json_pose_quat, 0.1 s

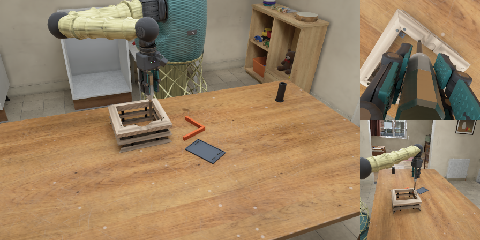R 688 -464 272, 0 0 -100, 22 -98 0, 31. Base. Camera 1705 -862 816, -74 39 -54, 46 89 1
{"arm": {"position": [0.688, -0.464, 0.272], "rotation": [0.002, -0.994, -0.110, 0.001], "gripper": 0.031}, "base": [0.000, 0.000, 0.000]}

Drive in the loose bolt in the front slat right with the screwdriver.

{"arm": {"position": [0.690, -0.462, 0.268], "gripper": 0.000}}
